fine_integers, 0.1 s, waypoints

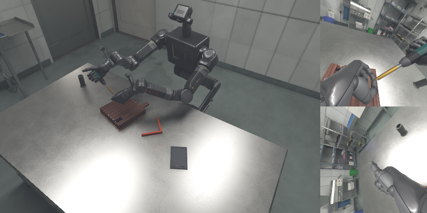R 769 -188 280, 96 25 -9, 13 -76 -64, 0, tips 65 95 80, 22 43 70, 5 42 70, -12 39 69, -29 46 72. L 662 -88 137, -3 -84 -54, -97 -10 20, 0, tips 18 -40 106, 19 -53 108, 7 -45 65, -10 -42 57, -22 -42 52. Base. Camera 1242 891 1059, -53 -51 -68, -70 72 1
76883,-18778,27985,-19056,4313,-15865,0,6479,9521,7995,2210,4263,6963,491,4174,6986,-1174,3941,6907,-2894,4597,7199,66190,-8779,13659,17421,-14073,7339,0,1816,-4006,10637,1917,-5272,10767,674,-4474,6461,-976,-4230,5745,-2167,-4173,5216,0,0,0

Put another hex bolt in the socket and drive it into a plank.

76901,-18772,28041,-19071,4286,-15835,0,6427,9546,8003,2229,4469,6738,497,4338,6666,-1216,3976,6566,-2907,4621,7102,65779,-7784,12259,17375,-14055,7170,0,1778,-4371,10455,1956,-4906,10610,669,-4491,6441,-983,-4244,5729,-2135,-4176,5208,35,-32,5
